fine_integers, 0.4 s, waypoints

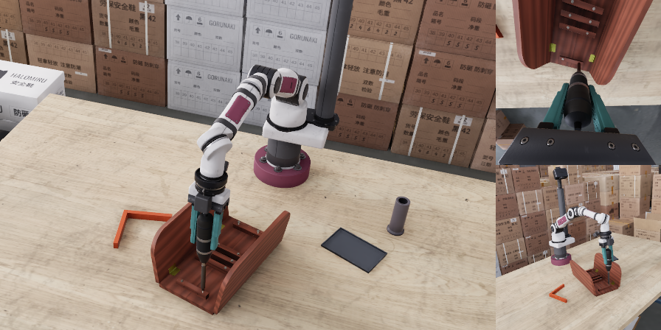R 570 -71 193, 13 -2 -99, 14 99 0, 37. Camera 1606 226 1195, -79 -16 -59, -25 97 7
56988,-7105,19316,2058,30066,-185,3710

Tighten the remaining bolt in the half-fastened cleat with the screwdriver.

56920,-7122,18626,2061,30063,-184,2759
